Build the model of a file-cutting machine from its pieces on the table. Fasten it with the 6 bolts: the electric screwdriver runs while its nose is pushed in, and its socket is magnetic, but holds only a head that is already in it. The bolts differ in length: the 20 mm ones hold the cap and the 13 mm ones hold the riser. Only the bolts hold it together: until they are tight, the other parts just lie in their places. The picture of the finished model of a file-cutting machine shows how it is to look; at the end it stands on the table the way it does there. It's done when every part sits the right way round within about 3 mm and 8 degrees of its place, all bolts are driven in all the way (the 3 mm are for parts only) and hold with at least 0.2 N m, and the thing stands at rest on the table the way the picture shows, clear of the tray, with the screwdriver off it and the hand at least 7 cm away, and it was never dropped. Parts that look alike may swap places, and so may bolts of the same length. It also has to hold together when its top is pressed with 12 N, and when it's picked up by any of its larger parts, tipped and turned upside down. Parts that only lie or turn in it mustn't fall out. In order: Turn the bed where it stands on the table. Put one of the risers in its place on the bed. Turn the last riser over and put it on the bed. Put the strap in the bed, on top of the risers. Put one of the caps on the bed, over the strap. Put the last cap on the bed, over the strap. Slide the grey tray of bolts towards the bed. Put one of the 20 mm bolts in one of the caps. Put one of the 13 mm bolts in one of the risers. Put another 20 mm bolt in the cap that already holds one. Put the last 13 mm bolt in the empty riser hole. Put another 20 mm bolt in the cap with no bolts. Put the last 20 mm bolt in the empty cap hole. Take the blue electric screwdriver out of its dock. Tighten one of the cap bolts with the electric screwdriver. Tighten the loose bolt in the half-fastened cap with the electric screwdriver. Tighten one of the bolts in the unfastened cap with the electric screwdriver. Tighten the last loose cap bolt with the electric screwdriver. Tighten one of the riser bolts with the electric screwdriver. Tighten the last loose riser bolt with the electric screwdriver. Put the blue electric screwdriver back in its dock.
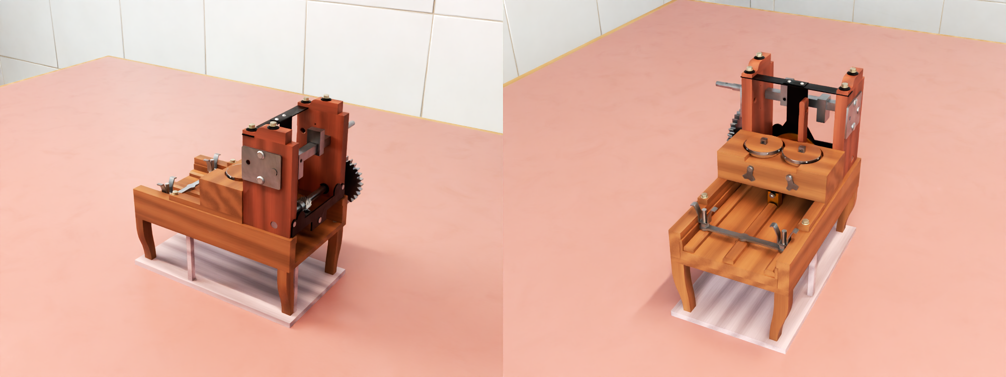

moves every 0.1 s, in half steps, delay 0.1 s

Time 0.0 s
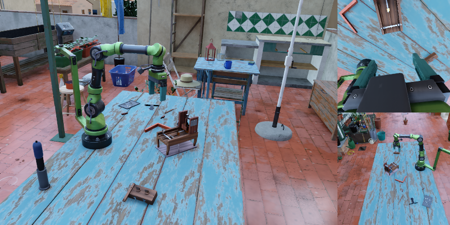C524 R489622567500600500557500418094e415574590

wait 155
R501502502500500500460
R510506513500500500460
R522514528500500500460
R540524544500500500460
R552530557500500500460
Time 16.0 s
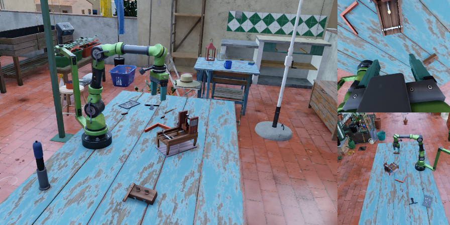C524 R491623570500600500556500417070e416574590

R559536564
R562540567
R561540568
R560536566
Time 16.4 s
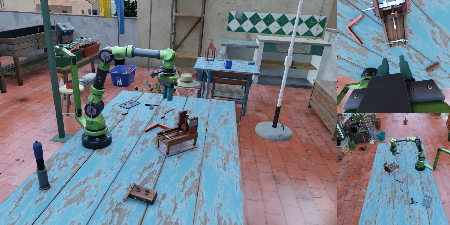C524 R504631584499600500556500417030e427576591

R561536568
R561538568
R558540561
R549538551
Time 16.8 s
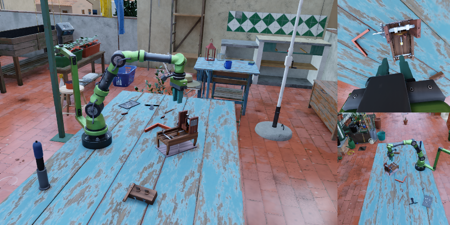C524 R517639599499600500556500417030e440582594

R531534533
R514528514
R505516502
hold
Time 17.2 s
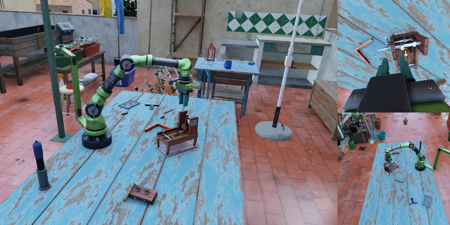C524 R525647606499600500556500417030e448587597

hold
hold
hold
R500500500
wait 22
R500502500
R500512500
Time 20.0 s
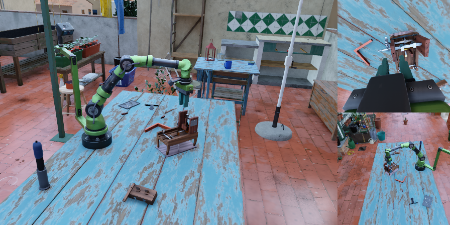C524 R525648606500600500556500417030e448587597

R501524502
R501536502
R503542503
R503536501
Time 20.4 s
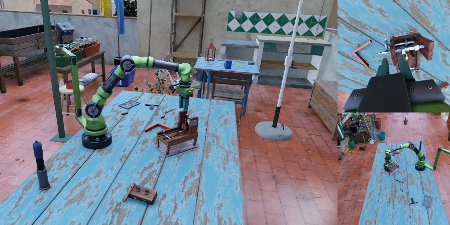C524 R525654607500600500556500417030e448588597

R500524500
R499510498
hold
R500500500
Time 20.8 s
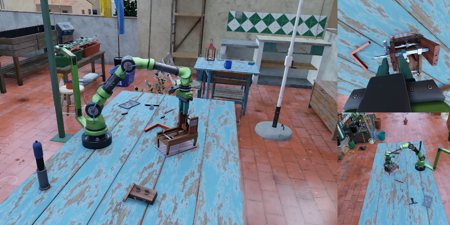C524 R525658607500600500556500417030e449588596

R500500500500500500470
hold
hold
hold
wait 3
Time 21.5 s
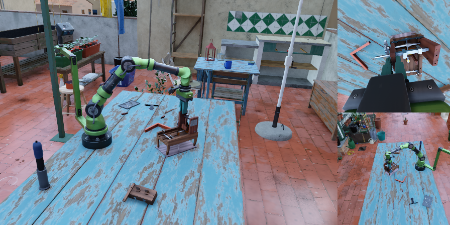C524 R525658607500600500556501417012e449588596

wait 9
R496500500499492498500
R492498501499486498500
R488498503500480500500
R484500504500476500500
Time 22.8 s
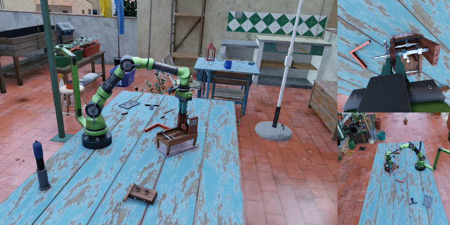C524 R524658607500600500560500420012e448587596

R483500505500472500500
R483500505500470500500
R480500504500468500500
R477500503500468500500
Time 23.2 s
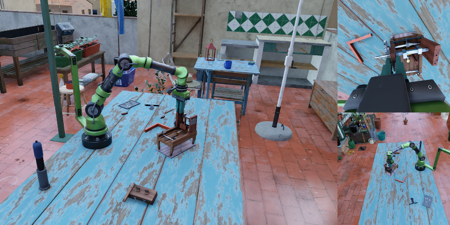C524 R520658608500600500574500433012e446585596

R478500500500468500500
R478498498500466500500
R476498499500464500500
R475498497499466498500
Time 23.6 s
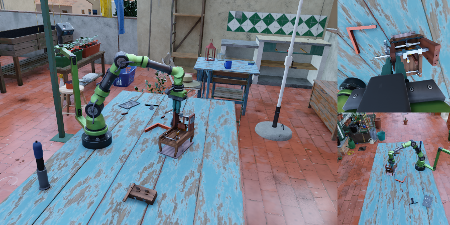C524 R515658608500600500588501452012e441583595

R476500495499468498500
R480500493500466500500
R481500495500466500500
R480500493500468500500
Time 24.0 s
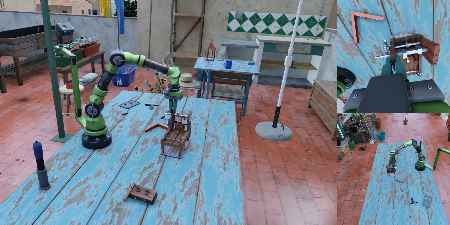C524 R510658607500600500596500473012e437580594

R482500492500470500500
R484500492499470498500
R487498490499474498500
R489498489500476500500
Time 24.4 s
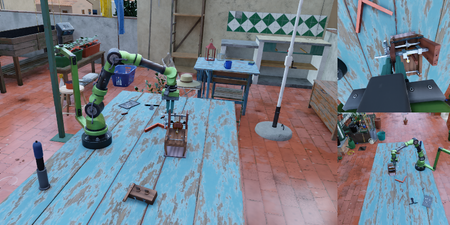C524 R506658605500600500600500493012e433579593

R490498491500478500500
R491498495500482500500
R495500498
hold
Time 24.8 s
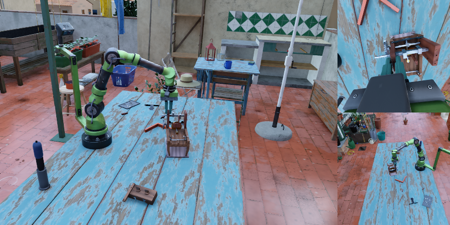C524 R504658603500600500600500506012e431578592

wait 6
R500500500500496500518
hold
hold
hold
hold
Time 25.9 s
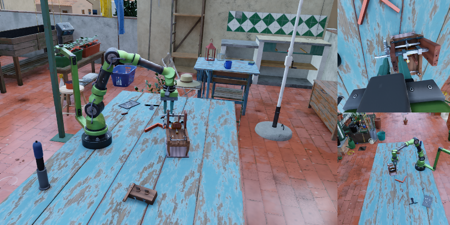C524 R504658603500600500600500507030e431578592

R500500500
hold
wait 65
R501492502
R502478506
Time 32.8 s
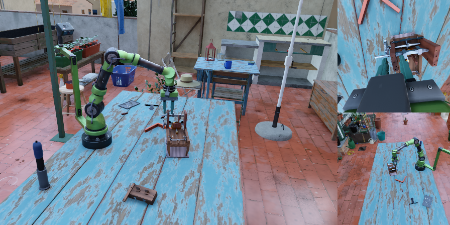C524 R504658603500600500600500508030e431578592

R505468522500502500496
R511466552501504497500
R520472579501508497500
R525480591504514498506
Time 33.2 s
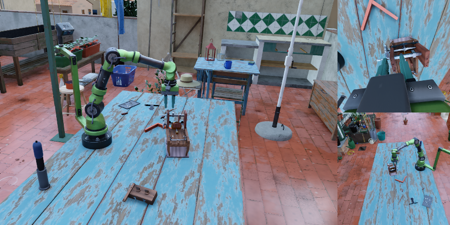C524 R506651612501600501600499505030e431578593

R525486598506518498500
R524488600506520498500
R520494600506520498500
R515502600505520496500
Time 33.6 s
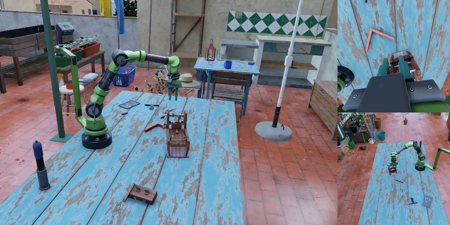C524 R511648633502600503600498491026e438581599

R511512599507520495500
R506522599507520497500
R501532597507518497500
R495542593506518498500e523526536
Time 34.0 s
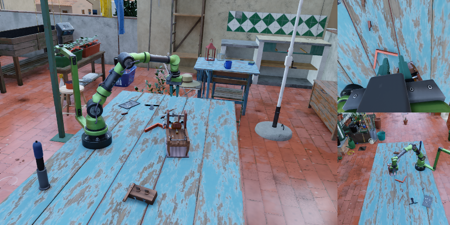C524 R513652656505600507597497476026e445587608

R493548592506520498500
R493550587507520497500
R490552584508520499500
R487554583508520499500
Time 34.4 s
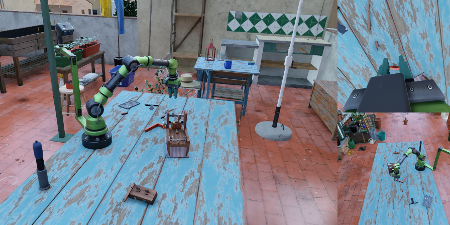C524 R512662676508599510592497462026e449593617

R484558580507518497500
R482560577507518497500
R480560577506520500500
R481560579506518500500
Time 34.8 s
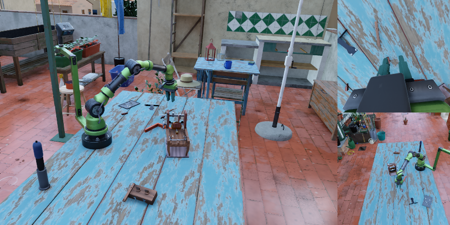C524 R508675694511598514585498448026e451600628

R483558574506514500500
R488556566506510500500
R491548551504506498500
R498538531
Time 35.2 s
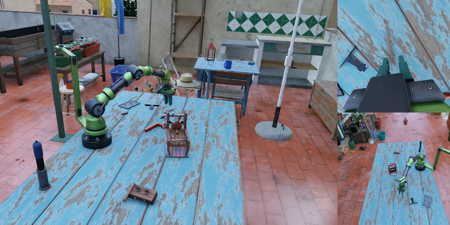C524 R505688709512598516580500440026e452611639

R502526514
R502512504
hold
hold
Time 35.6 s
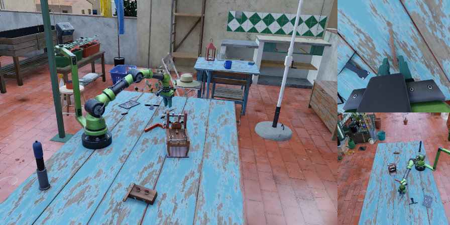C524 R505693712513598517580500439026e453616643

hold
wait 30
R501504502
R502514504
R504528505
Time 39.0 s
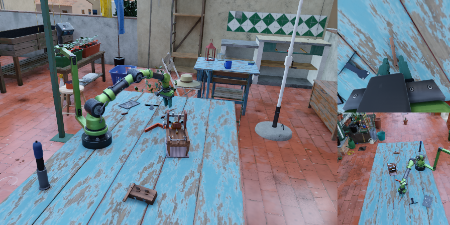C524 R505694712513598517580500439026e453617643

R505538507
R505540507
R503530503
R503518501500500500500
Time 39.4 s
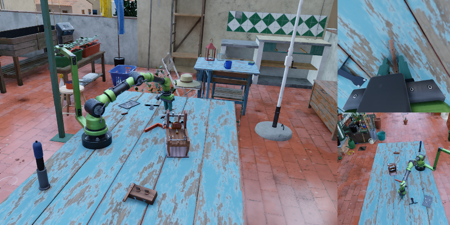C524 R506702714513598516580500439026e454622644

hold
R501502502
R501500502500500500474
hold
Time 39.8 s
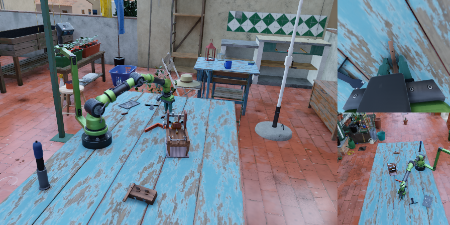C524 R506703714513598516580500439026e454623645

hold
hold
hold
hold
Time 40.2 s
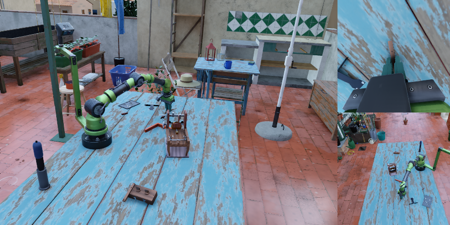C524 R506703714513598516580500439009e454624645

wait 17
R500496500
R500478500
R499458498
R496436495500498500500
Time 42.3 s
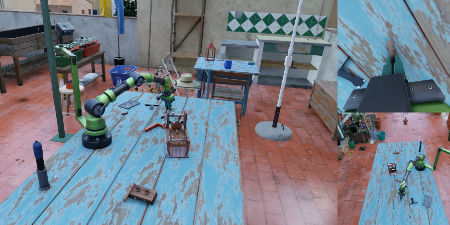C524 R506700714513598517580500439009e454623645

R492418490
R489404485498496501500
R489402479498492501500
R491406467499490503500
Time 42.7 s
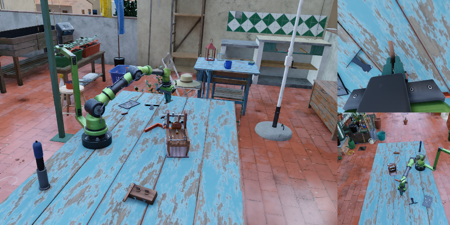C524 R504681711512598516581500442009e451613641

R493416453499488503500
R496428437500488500500
R494442422500488500500
R496454413498488501500
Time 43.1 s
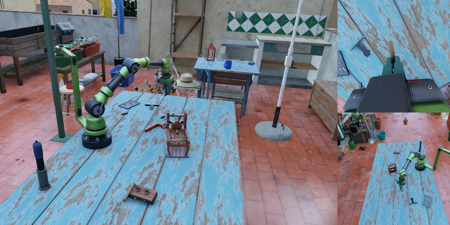C524 R503663699511598518586500449009e448600632

R498462406498488501500
R501470404498488501500
R503476403499488503500
R503480402499488503500
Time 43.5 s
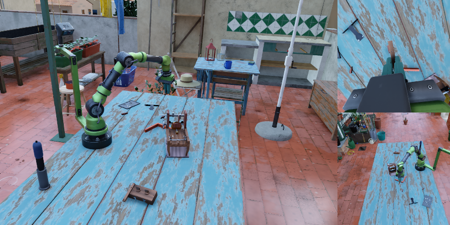C524 R502655679509598518591500458009e442588617

R501482402498488501500
R503482403498488501500
R505480403498490501500
R505480403500490500500
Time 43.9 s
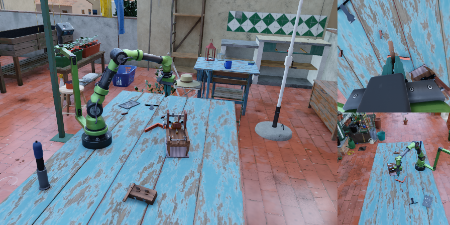C524 R503651657507598518594500466009e436581605

R504482405500488500500
R506482404498488501500
R505480403498488501500
R502478400500488500500
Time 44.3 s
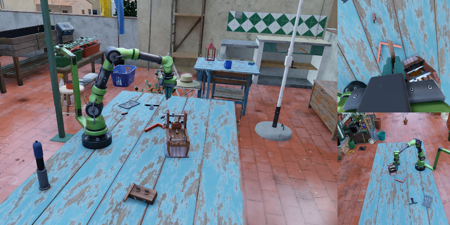C524 R504646635505598519597500474009e430577598

R501478398500488500500
R503478402500488500500
R503478403500488500500
R503478402498488501500
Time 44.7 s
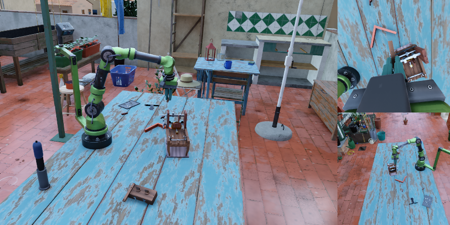C524 R504641613504598520599500483009e425576593

R503480402499488503500
R503488402501488502500
R503500402500488500500
R501522409499488498500
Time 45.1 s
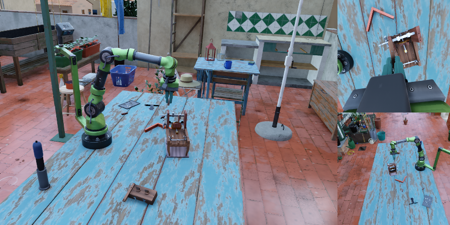C524 R504638591501598520600500493009e426576589

R502546426500488500500e521508487
R501574461500488500500
R500594494500490500500
R498600512500492500500
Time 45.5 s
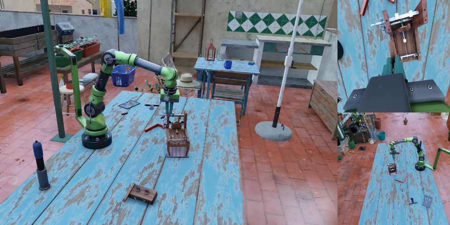C524 R504650578499598521600500502009e430578585

R498598522500494500500
R498586522
R499570518499498498500
R500550511
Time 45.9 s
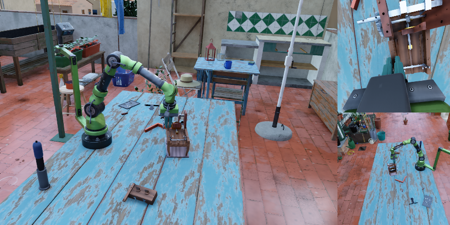C524 R504671582498598521600501505009e436581584

R500532506
R501516502
hold
R500500500
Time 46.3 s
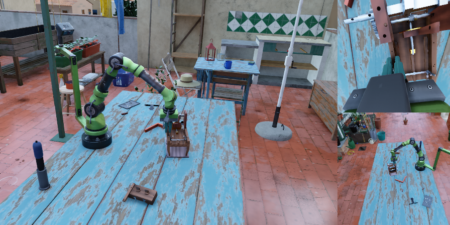C524 R504677583499598521600500506009e439582584

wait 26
R501500502
hold
R501502502
R503502501
hold
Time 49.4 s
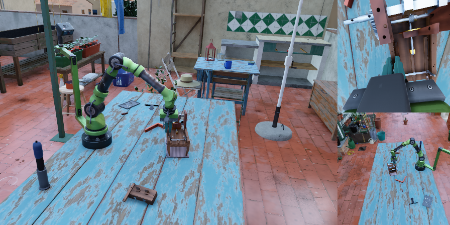C524 R504677584499598520600500506009e439582584

hold
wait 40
R500502500
R500506500
R501508502
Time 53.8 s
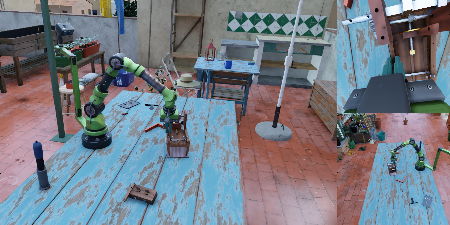C524 R505678584499598520600500506009e439582584

R500506500
R502504499
hold
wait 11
R502502499502500499515
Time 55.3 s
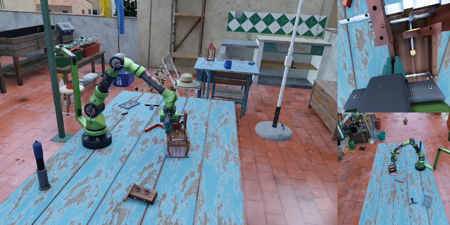C524 R505678584498598520600500506009e440583584

R502502499502500499509
hold
hold
hold
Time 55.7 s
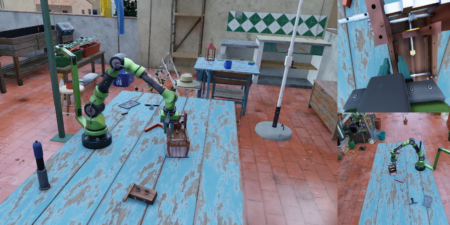C524 R505679584499598521600500506019e440583584

hold
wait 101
R499492498
R500476494
R497468473500504500540
